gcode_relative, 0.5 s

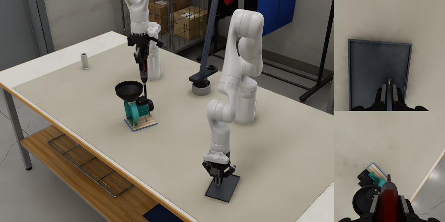R 461 81 364, 1 1 -100, 87 50 1, 30. L 504 531 38, 0 -1 -100, 43 -90 1, 6. Camera 1416 1238 1095, -57 -61 -54, -71 70 -4

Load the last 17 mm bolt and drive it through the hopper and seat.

T1 G91 G1 X0.0 Y0.0 Z0.0 A0.0 B0.0 C0.0 S19.2
T2 G91 G1 X-0.3 Y0.2 Z-9.7 A0.0 B0.0 C0.0 S0.4
